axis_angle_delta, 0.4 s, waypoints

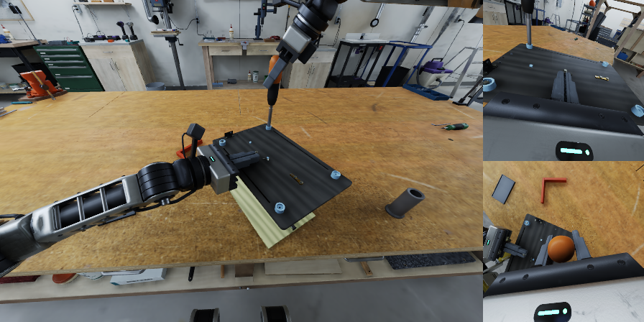R 582 -97 319, 21 45 -87, 90 -43 0, 34. L 421 -40 190, 48 -86 -15, -87 -49 0, 2. Base. Head -2 42. Camera 123 -3 446, 74 -3 -67, -3 -100 0

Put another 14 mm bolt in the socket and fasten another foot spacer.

right position: 0.1 0.0 -0.4; rotation: -0.97 0.19 -0.12 0.2; gripper: 2.5
left position: 0.0 0.0 -0.6; rotation: 0.74 0.65 -0.20 0.2; gripper: 0.0
base: 0.0 0.0 0.0
head: -0.1 0.0
